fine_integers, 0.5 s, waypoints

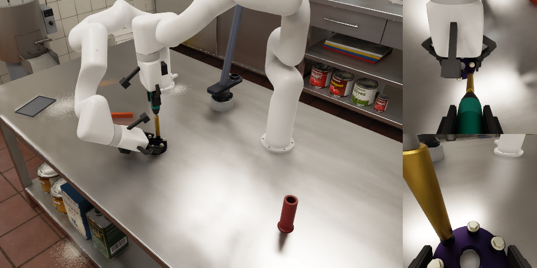R 405 13 23, -80 30 -52, 35 94 0, 83. L 372 -3 201, -4 2 -100, -34 -94 -1, 32. Camera 1080 887 861, -59 -55 -59, -68 73 0
40466,1347,2290,-3812,-20852,-2123,8345,37194,-307,20110,-30789,5351,605,3227

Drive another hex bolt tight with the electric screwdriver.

40458,1354,2307,-3810,-20857,-2138,7898,37088,-142,19144,-30790,5349,612,0
